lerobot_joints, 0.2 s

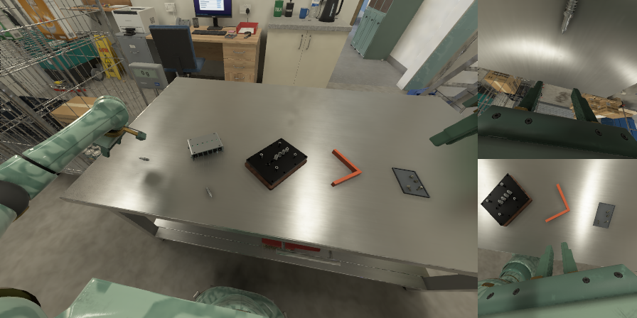R joints 127 70 -93 110 139 -116 59, 487 -348 292, 20 8 -98, 35 -94 0, 17. L joints 51 57 -35 88 76 -130 -32, 519 558 73, 2 57 -82, -100 -1 -3, 56. Torso joints 236. Base. Head 10 50. Camera 187 13 505, 63 11 -77, 17 -98 0
{"right_j1.pos": 127.3, "right_j2.pos": 69.9, "right_j3.pos": -93.2, "right_j4.pos": 109.5, "right_j5.pos": 139.5, "right_j6.pos": -115.8, "right_j7.pos": 58.9, "right_grip.pos": 15, "left_j1.pos": 50.6, "left_j2.pos": 57.0, "left_j3.pos": -34.7, "left_j4.pos": 87.7, "left_j5.pos": 76.4, "left_j6.pos": -129.6, "left_j7.pos": -32.1, "left_grip.pos": 51, "t1.pos": 236.0, "forward.pos": 0.0, "left.pos": 0.0, "turn_left.pos": 0.0, "pan.pos": 9.9, "tilt.pos": 49.9}

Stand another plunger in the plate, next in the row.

{"right_j1.pos": 127.4, "right_j2.pos": 69.8, "right_j3.pos": -93.3, "right_j4.pos": 109.5, "right_j5.pos": 139.4, "right_j6.pos": -115.9, "right_j7.pos": 59.2, "right_grip.pos": 15, "left_j1.pos": 52.0, "left_j2.pos": 54.7, "left_j3.pos": -37.3, "left_j4.pos": 86.8, "left_j5.pos": 71.2, "left_j6.pos": -128.3, "left_j7.pos": -36.9, "left_grip.pos": 51, "t1.pos": 236.1, "forward.pos": 0.0, "left.pos": 0.2, "turn_left.pos": 0.0, "pan.pos": 9.9, "tilt.pos": 49.9}
